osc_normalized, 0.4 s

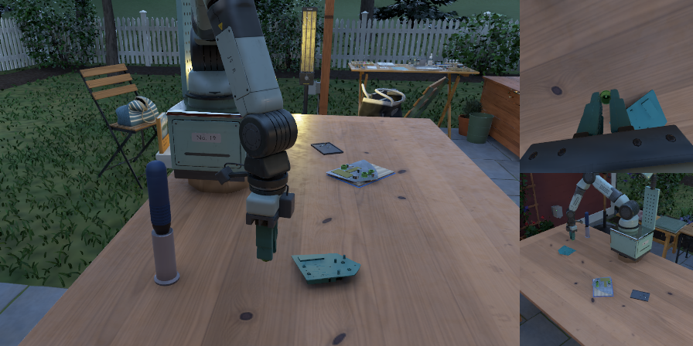R 191 -463 828, 0 0 -100, 16 99 0, 16. Camera 261 -1102 1241, -12 92 -38, 99 13 0

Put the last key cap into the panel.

[0.186, 0.553, 0.005, 0.008, 0.001, 0.240, 0.84]
